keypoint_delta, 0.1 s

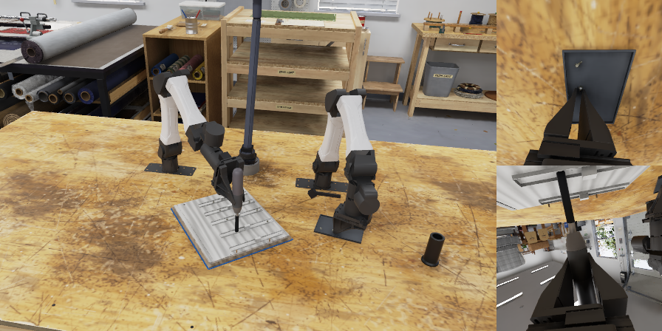R -18 661 973, 54 30 -79, 82 0 57, 31. L 292 782 994, 0 100 0, 55 0 83, 11. Camera 798, 1 49 87, 100 -2 0

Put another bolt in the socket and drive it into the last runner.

R500500500504500503496500498 L500500500502500504498500496
